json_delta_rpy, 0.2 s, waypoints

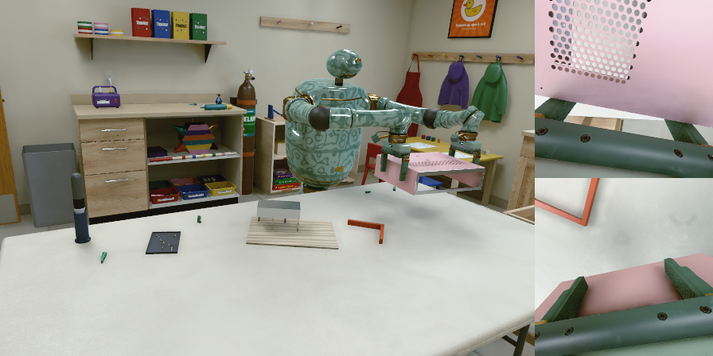R 536 -111 189, 0 0 -100, -96 28 0, 110. L 629 208 189, 0 0 -100, -96 28 0, 110. Base. Camera 1436 -1350 600, -77 56 -30, 58 82 4

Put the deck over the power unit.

{"right": {"position": {"x": 9.3, "y": -6.6, "z": 16.3}, "rotation": {"roll": 0.2, "pitch": -0.4, "yaw": 1.5}}, "left": {"position": {"x": -0.4, "y": -24.6, "z": 16.2}, "rotation": {"roll": -0.3, "pitch": -0.6, "yaw": 1.0}}, "base": {"forward": 0.0, "left": 0.1, "turn_left": 0.0}}
